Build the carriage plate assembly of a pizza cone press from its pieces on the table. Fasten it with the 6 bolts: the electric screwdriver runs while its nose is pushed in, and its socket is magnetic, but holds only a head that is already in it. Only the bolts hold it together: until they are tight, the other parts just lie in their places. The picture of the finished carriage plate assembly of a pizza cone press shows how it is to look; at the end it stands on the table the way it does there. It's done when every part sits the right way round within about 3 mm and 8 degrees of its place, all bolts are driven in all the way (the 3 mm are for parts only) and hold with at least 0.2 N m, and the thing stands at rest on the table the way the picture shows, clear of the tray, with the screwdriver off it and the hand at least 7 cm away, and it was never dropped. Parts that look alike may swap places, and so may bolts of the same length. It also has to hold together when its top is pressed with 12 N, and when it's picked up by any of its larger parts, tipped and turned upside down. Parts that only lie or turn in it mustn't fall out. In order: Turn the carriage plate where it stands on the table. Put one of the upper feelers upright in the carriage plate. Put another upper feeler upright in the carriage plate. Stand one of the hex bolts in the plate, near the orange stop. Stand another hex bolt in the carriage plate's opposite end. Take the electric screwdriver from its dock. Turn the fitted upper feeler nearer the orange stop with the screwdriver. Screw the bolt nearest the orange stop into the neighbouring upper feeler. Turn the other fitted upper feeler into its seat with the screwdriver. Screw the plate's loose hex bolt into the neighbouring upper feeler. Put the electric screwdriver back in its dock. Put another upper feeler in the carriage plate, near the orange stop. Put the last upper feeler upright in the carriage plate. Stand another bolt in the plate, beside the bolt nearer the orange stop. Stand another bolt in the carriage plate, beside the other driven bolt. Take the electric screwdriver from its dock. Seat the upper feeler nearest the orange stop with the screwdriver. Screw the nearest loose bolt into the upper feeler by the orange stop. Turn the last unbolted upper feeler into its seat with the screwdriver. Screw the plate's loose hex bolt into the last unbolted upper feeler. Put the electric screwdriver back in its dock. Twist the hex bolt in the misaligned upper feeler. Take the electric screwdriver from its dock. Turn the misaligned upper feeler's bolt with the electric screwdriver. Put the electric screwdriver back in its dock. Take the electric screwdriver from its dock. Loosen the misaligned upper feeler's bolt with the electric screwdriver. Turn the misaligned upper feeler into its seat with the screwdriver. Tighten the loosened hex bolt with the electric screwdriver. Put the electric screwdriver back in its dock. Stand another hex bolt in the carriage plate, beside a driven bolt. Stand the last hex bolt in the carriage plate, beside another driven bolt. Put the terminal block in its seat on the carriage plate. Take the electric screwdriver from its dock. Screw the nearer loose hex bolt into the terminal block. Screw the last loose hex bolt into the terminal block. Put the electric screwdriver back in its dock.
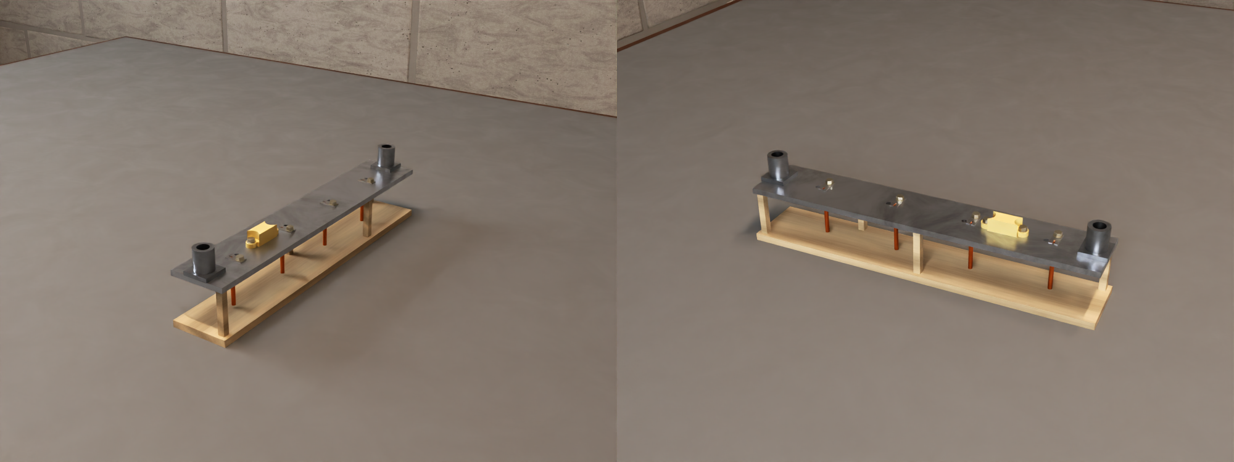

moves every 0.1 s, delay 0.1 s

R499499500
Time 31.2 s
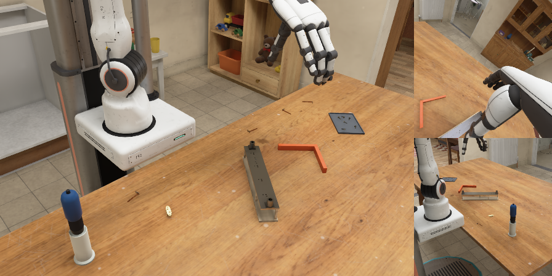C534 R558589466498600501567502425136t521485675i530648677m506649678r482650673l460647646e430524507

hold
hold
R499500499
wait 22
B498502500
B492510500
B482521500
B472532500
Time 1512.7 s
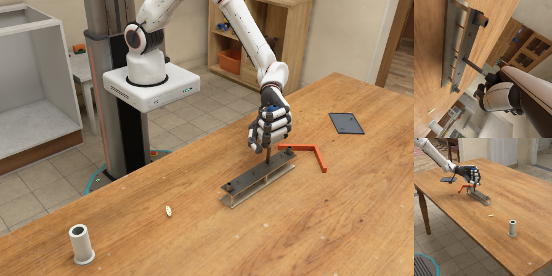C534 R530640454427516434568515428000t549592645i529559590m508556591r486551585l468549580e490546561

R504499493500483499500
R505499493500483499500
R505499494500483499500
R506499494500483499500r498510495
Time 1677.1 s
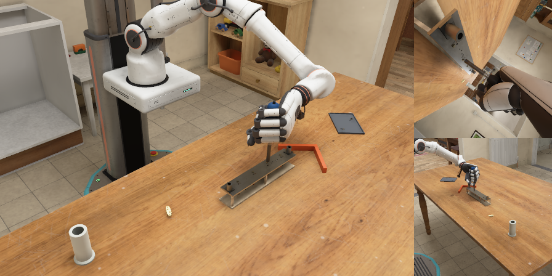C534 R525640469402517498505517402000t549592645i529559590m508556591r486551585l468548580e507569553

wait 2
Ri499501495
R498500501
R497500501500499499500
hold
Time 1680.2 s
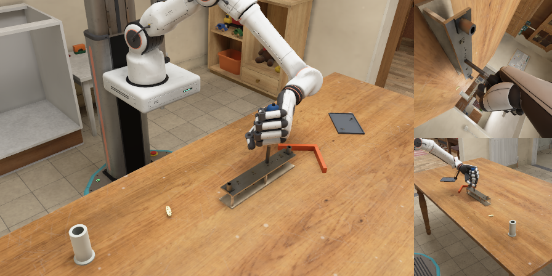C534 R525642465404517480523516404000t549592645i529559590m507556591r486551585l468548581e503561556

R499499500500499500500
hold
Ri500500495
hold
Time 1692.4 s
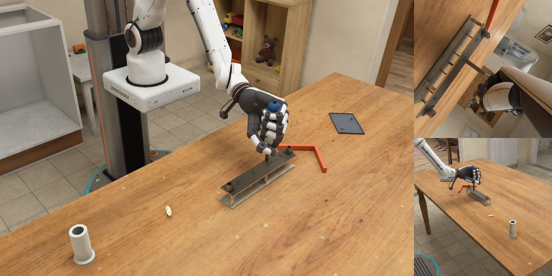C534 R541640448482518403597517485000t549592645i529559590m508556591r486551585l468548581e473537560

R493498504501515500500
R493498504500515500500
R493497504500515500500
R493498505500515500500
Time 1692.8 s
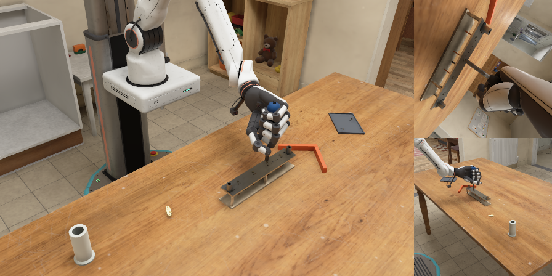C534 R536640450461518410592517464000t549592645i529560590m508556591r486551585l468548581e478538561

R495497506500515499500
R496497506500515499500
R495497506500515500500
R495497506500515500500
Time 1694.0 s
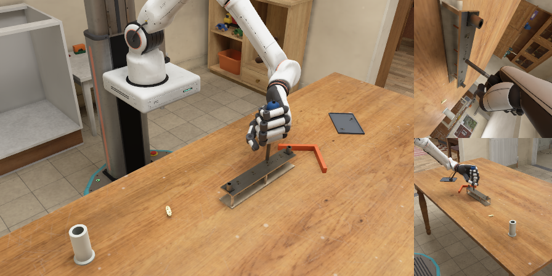C534 R527640460414518453550518415000t549592645i529560590m508557591r486551584l468548580e495551560

R498498508500515500500m499510497
R499498507500515500500i500499496
R500498507499515500500r499511496
R500498506499514500500
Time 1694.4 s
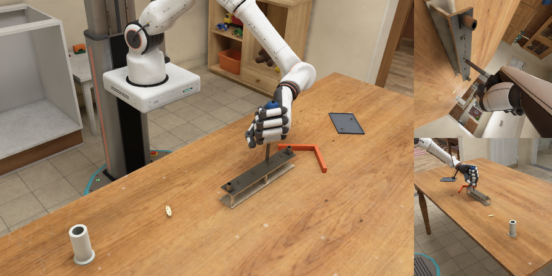C534 R525640464405518473530518406000t549592645i529560590m508557591r486551584l468548580e501558557

R500498505499514500500m498510496
R500498505500513500500
R500498504500509500500
R499497502499505500500
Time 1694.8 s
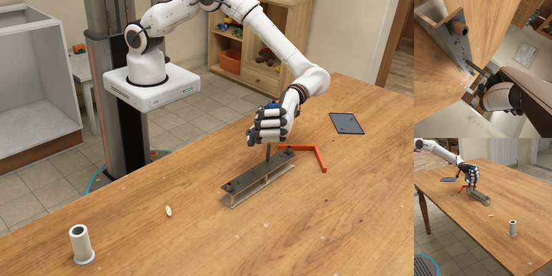C534 R525640468402518492511518402000t549592645i529559590m508557591r487551584l468548580e505566554

hold
R499498500500501499500
hold
hold
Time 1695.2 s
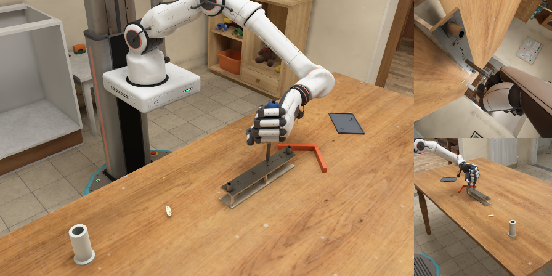C534 R525640469402517497506518402000t549592645i529559590m508557591r487551584l468548580e506568553

hold
Rr498511497
hold
hold
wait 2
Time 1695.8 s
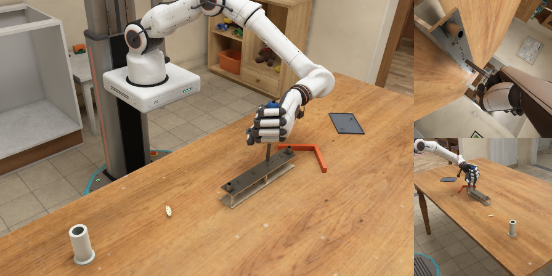C534 R525640469402517497506518402000t549592645i529559590m508557591r486551585l468548581e506568553

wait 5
Rr499511496
Rl501508491
Rm499510497
hold
hold
R499499500
R499500500
R499501501499500498500
R499502501
hold
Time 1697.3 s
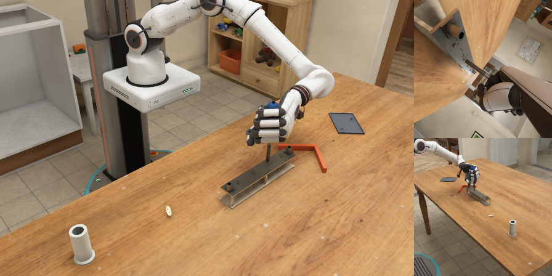C534 R525641469402518497506517402000t549592645i529559590m508557591r486551585l468548580e506568553

Rr499510496
hold
R499499500
Rl501508492
hold
R499499500500501500500m499510496
R498499500
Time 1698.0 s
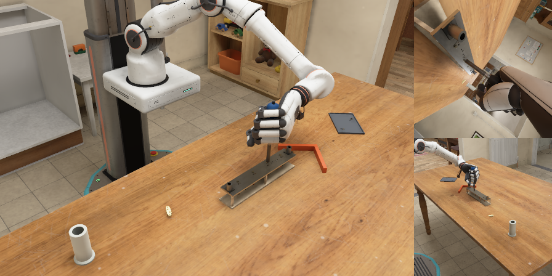C534 R525641469402518497506517402000t549592645i529559590m508557591r486551585l468548580e506569553

hold
R499499500
R499500500
R499500500
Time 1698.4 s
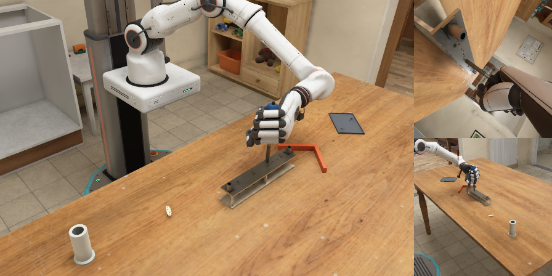C534 R525641469402517498505517402000t549592645i529559590m508557591r486551585l468548580e507569552

R499500500
hold
R499500501r498510496
R499500501501500500500
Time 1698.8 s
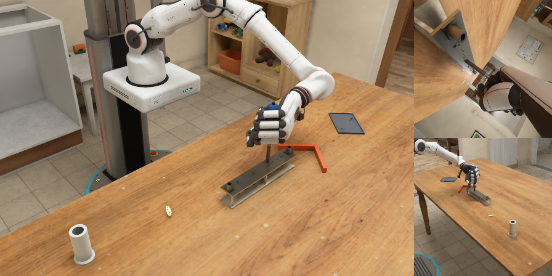C534 R525641469402518498505517402000t549592645i529559590m508557591r486551585l468548580e507569552

hold
R498499500500500500500
hold
hold
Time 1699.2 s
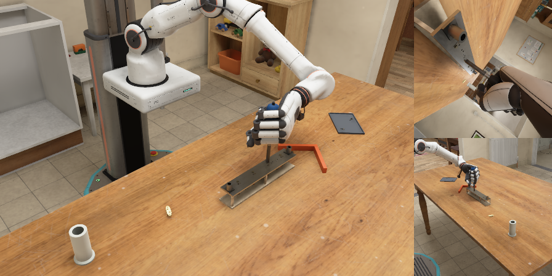C534 R525641469402518498505517402000t549592645i529559590m508557591r486551585l468548580e507569552

hold
R499499500
Rr499511496
R499499500500499500500
R499499498500497500500
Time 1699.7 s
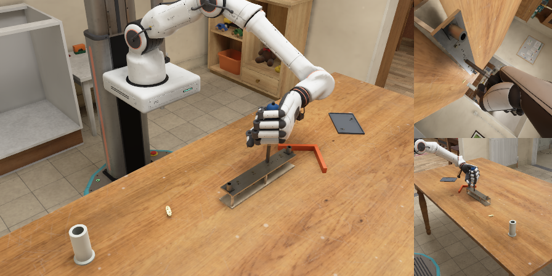C534 R525641469402517498505517402000t549592645i529559590m508557591r486551585l468548580e507569552

R499499497500494500500i499500495
R498499497500493500500
R498499497500493500500
R499499497500493499500
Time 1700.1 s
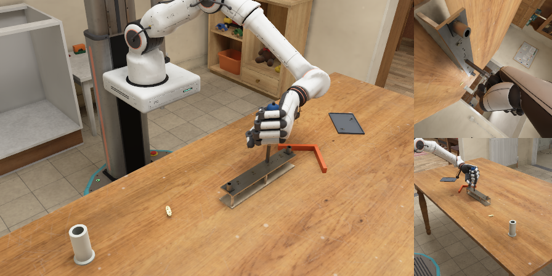C534 R525641467402517489514518402000t549592645i529560590m508557591r486551585l468548580e505566554

R499499497500493499500
R499499496499493500500i500500496
R499498496499494500500
R499499498500496499500
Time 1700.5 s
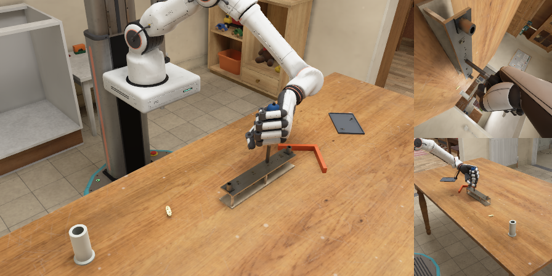C534 R525641465404517479524517404000t549592645i529560590m508557591r486551585l468548580e503562555

hold
Ri501499496
hold
hold
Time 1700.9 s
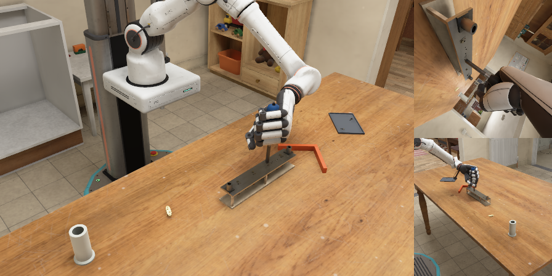C534 R525642464404517477526518405000t549592645i529560590m508557591r486551585l468548580e502561556

hold
hold
hold
hold
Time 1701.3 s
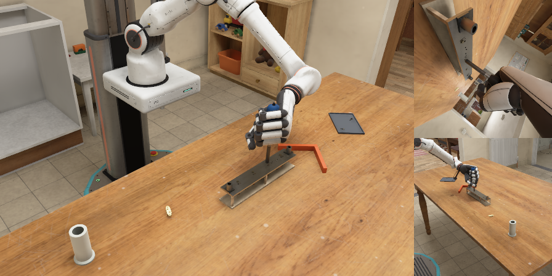C534 R525642464404517477526518405000t549592645i530559590m508557591r486551585l468548580e503561556

hold
Ri499499496
hold
hold
Rl501509493
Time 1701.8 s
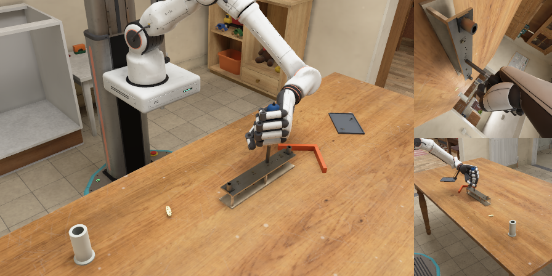C534 R525642464404517477526518405000t549592645i529559590m508557591r486551585l468548580e503561556

hold
hold
Rl501508492
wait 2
R499499501500502499500i500500495
R498499504500508499500
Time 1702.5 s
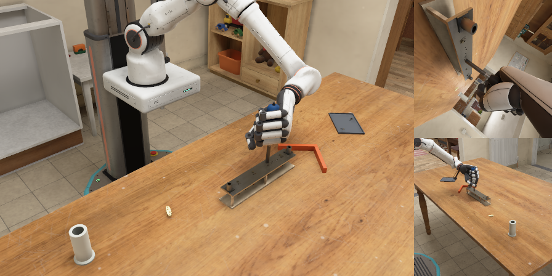C534 R525642464404517477526518405000t549592645i529559590m508557591r486551585l468548581e503561556

R497500507500514499500
R498500506499510499500i501499495
R499500502
R499500500500502500500
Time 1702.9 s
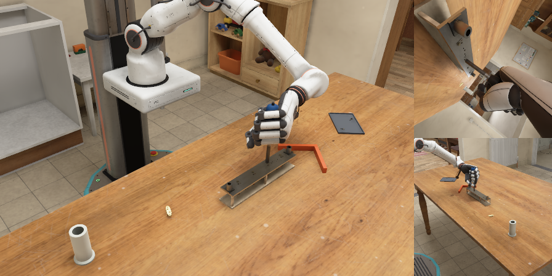C534 R525642467402517489514517403000t549592645i529560590m508557591r486551585l468548581e505565554

R499499499
R499499500
hold
R499500501i499500496
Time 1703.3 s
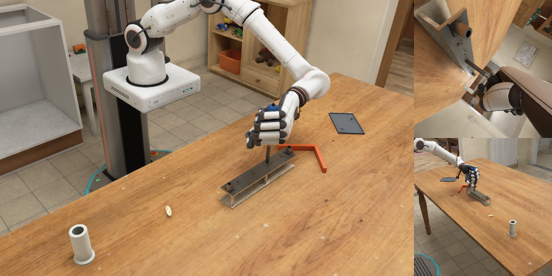C534 R525642467402517491512518402000t549592645i530559590m508557591r486551585l468548581e506567553

hold
R498500501m499510497
hold
R498499500
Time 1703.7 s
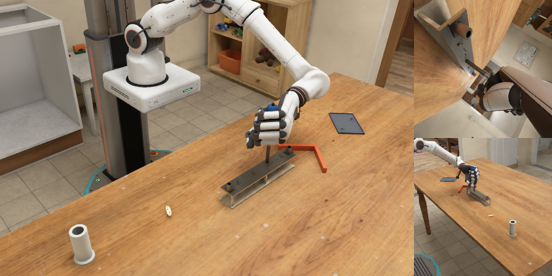C534 R525642467402517491512517402000t549592645i529560590m508557591r486551585l468548581e505566554

R498499499
Rl500508491
R499499499
hold
R499499500499500500500
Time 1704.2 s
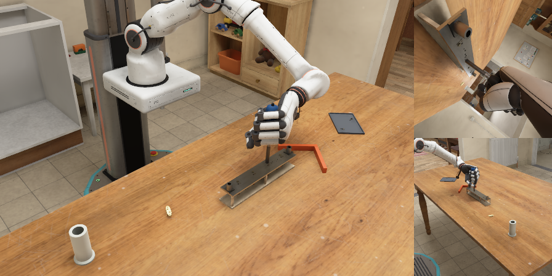C534 R525642467402518491512518402000t549592645i529560590m508557591r486551585l468548581e505566553

R499499499499497500500
R499499497499495500500
R499499496499494499500
R499499496500493499500l501508491
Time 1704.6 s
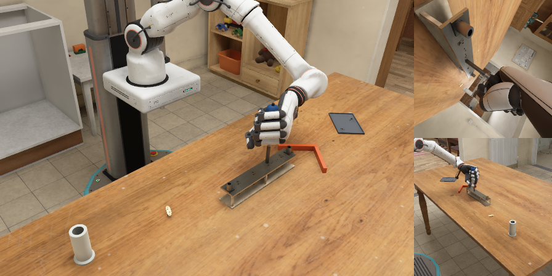C534 R525642466402517487516517403000t549592645i529560590m508557591r486551585l468548581e505565554

R499499496499494500500
R499499497499496500500
hold
hold
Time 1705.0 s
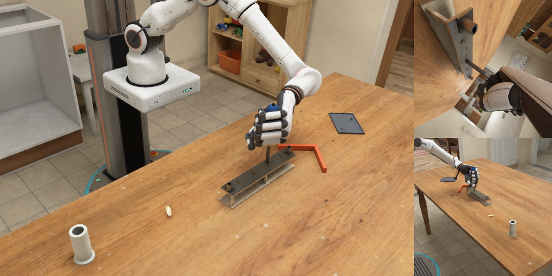C534 R525642464404517478525517405000t549592645i529560590m508557591r486551585l468548580e503561556

R499499500499500499500
hold
R499499500i500499496
hold
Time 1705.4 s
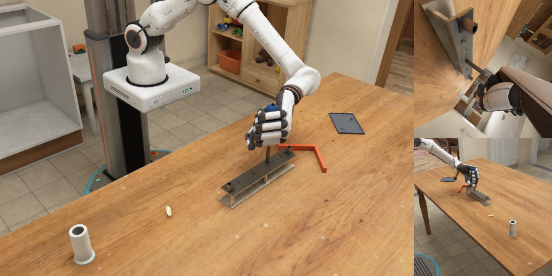C534 R525642464404517477526517405000t549592645i529560590m508557591r486551585l468548580e502561556

hold
hold
Rm499510496
hold
hold
Rl502508492
hold
Rr499511496
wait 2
R499499498500497500500
R500499494500490500500
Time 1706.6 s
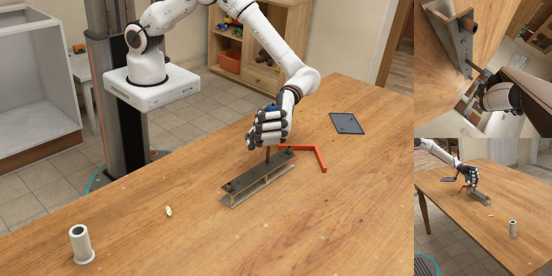C534 R525642464404517477526517405000t549592645i529559590m508557591r486551585l468548581e502561556

R500499492500485499500l501508492
R501499491500484499500
R501499491499484499500
R502499492499483499500i500500496
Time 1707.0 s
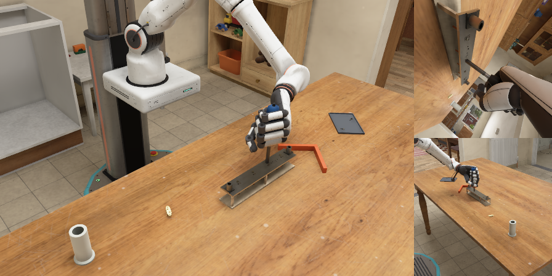C534 R526642461409517462541518411000t549592645i529559590m508557591r486551585l468548581e498554558

R502499492500483499500
R503499491500483499500
R503499492500483498500
R504499493500484498500
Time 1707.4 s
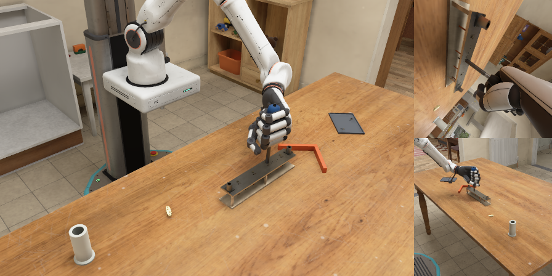C534 R529642455424516437565518426000t549592645i529560590m508557590r486551585l468548581e492547560

R504499493500484499500l501507492
R505499493500483499500l500508492
R506499493500483498500i500499496l501508492
R506499494500483498500l501507492
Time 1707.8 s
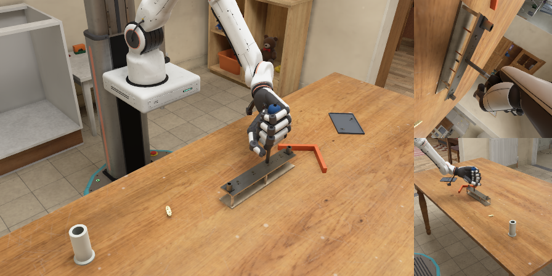C534 R533642452442516420581518444000t549592645i529560590m508557590r486551585l468548581e485542561

R506498495500484499500
R507498495500484499500
R507499495500483499500
R507499496501483498500
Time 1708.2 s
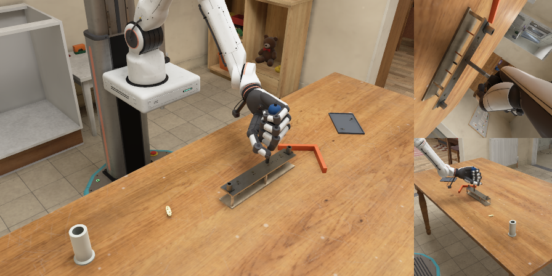C534 R538642449463516408592518466000t549592645i529560590m508557590r486551585l468548581e479539560

R508499496501483499500
R508498497500483499500
R508499498500483499500
R509499498501483499500
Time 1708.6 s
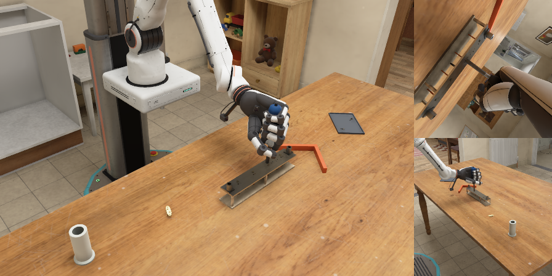C534 R543642448488516402598518491000t549592645i529560590m508557590r486551585l468548581e473538558

R506499499501487499500m499510497
hold
R500498500
hold
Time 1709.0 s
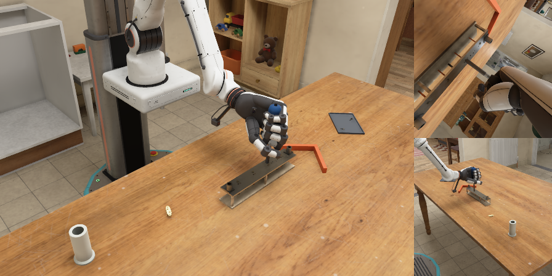C534 R546642447505517402598517508000t549592645i529560590m508557591r486551585l468548581e470538555

hold
R501498501500498499500
R505499500500491500500
R508499500500484500500
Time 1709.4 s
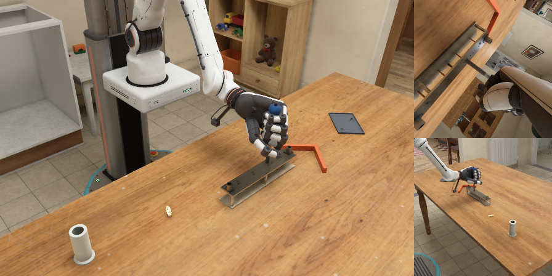C534 R547642447507516402598517509000t549592645i529560590m508557591r486551585l468548581e470538555

R509500500501482500500
R509500501501482500500
R509499502500482499500r498511496
R508499502500482499500
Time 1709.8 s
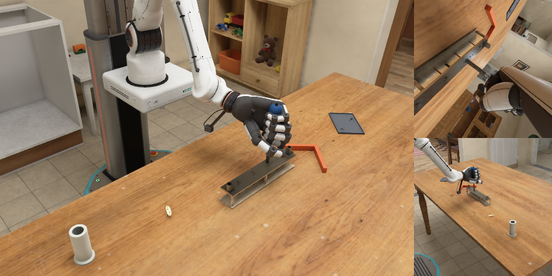C534 R551642448528516405594518530000t549592645i529560590m508557590r486551585l468548581e467539550

R509499503501482500500
R509499504501483500500l502508492
R508499504500483499500
R508499505500482499500
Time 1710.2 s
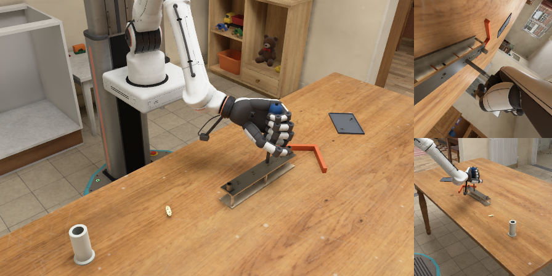C534 R557642451554516418580518557000t549592645i529560590m508557590r486551585l468548581e465543544

R508500506501482500500
R508500506500482500500
R507499506500482499500
R507499507500482499500
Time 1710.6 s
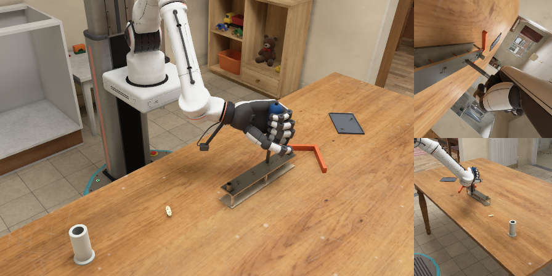C534 R561642454572516433565518574000t549592645i529560590m508557590r486551585l468548581e465548536

R506499507500483500500
R506499508500483500500i499499496l501507492
R505498509500483499500
R505498509500482499500
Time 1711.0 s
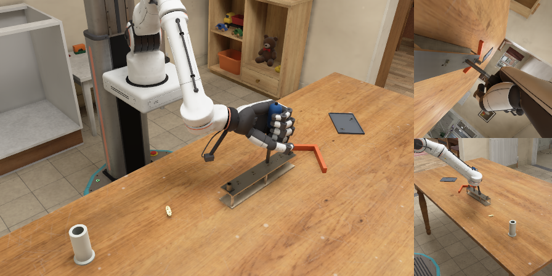C534 R565642459589516457540518590000t549592645i529560590m508557590r486551585l468548581e466556529

R505499509500482500500
R504499509500483500500l501508492
R503499510500483500500
R503499510500482500500i500499496
